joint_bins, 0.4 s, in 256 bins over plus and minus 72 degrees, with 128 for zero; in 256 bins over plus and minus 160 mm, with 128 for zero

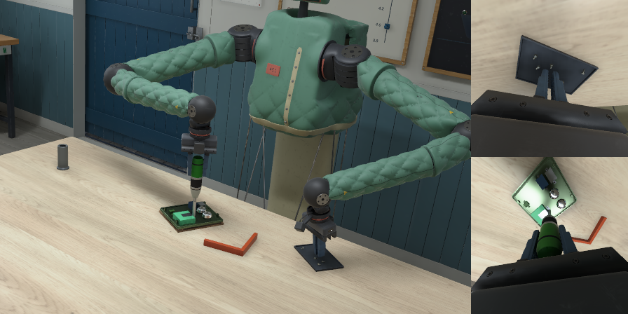R joints 75 27 -83 108 77 -93 41, 689 29 188, 0 0 -100, -62 78 0, 36. L joints 62 70 -87 112 75 -83 -161, 599 450 29, -18 8 -98, -42 -91 0, 8. Torso joints 715. Base. Camera 2083 1066 898, -79 -51 -35, -57 82 9

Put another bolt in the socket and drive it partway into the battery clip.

120 126 137 127 123 121 126 60 128 128 128 128 128 128 128 21 128 128 128 128
